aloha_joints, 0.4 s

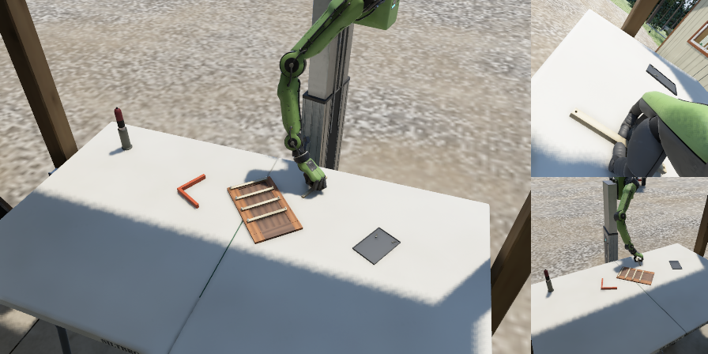R joints -42 31 58 20 38, 68 -440 -5, 1 -1 -100, 98 -18 1, 0, tips 18 35 106, 19 57 107, 7 43 67, -10 41 59. Torso joints 905. Base. Camera 627 -1664 1197, -41 64 -65, 84 54 -1
[-0.733, 0.538, 1.005, 0.344, 0.667, 0.00, 0.018, 0.035, 0.106, 0.019, 0.057, 0.107, 0.007, 0.043, 0.067, -0.010, 0.041, 0.059, 0.905, 0.000, 0.000, 0.000]

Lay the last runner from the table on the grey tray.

[-0.827, 0.599, 1.154, 0.276, 0.737, 0.00, 0.018, 0.038, 0.104, 0.020, 0.054, 0.106, 0.007, 0.044, 0.064, -0.010, 0.042, 0.057, 0.905, 0.000, 0.000, 0.000]
